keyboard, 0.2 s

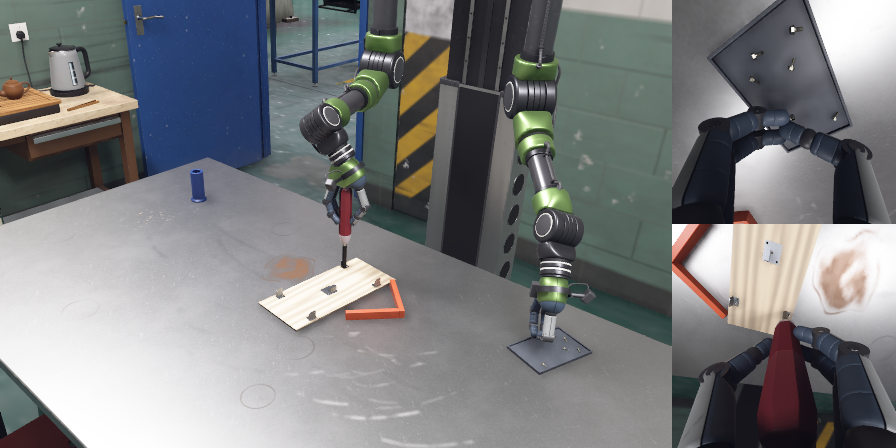R 36 684 1351, 0 100 0, -89 0 45, 19, tips 0 -18 144, 12 18 146, -12 18 145. L 438 813 1060, -6 100 -1, -14 -2 -99, 0, tips 0 4 128, 12 -3 130, -12 -4 131. Base. Camera 836, 1 46 89, 100 -2 0

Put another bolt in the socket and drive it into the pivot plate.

R> x15
